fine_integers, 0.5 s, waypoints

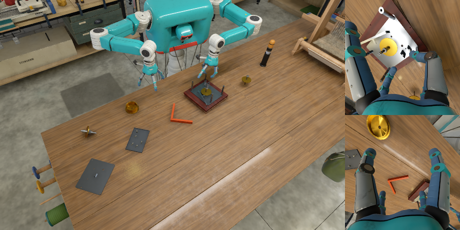R 418 -350 958, 0 0 -100, 0 100 0, 126, tips 0 -73 123, 72 0 123, 0 72 123, -72 0 123. L 440 18 899, 10 -17 -98, -94 -35 -4, 42, tips 0 28 123, 96 0 109, 0 -28 123, -92 0 112. Base. Camera 1327 -617 1845, -56 25 -79, 40 92 0
41773,-35027,95778,28,31399,-15,12610,0,-7257,12321,7238,0,12328,0,7238,12328,-7238,0,12328,43968,1797,89913,24992,-17385,2839,4225,0,2781,12281,9589,0,10857,0,-2785,12321,-9224,0,11204,0,0,0

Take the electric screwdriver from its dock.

41777,-35026,95776,28,31402,-11,12610,0,-7253,12323,7235,0,12329,0,7235,12329,-7235,0,12329,44001,1778,92683,24992,-17390,2814,4239,0,2790,12280,9556,0,10900,0,-2796,12316,-9424,0,11004,-2,0,0
